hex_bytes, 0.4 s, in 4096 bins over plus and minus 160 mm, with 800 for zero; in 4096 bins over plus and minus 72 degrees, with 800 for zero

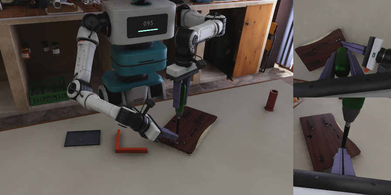R 126 718 876, 73 60 33, 42 0 -91, 2. L 138 558 884, 0 100 0, -74 0 -67, 32. Base. Camera 774, 1 52 85, 100 -2 0

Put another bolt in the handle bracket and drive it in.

800800800800800800FFF8077FA80D7F0804AAAFF4800800800
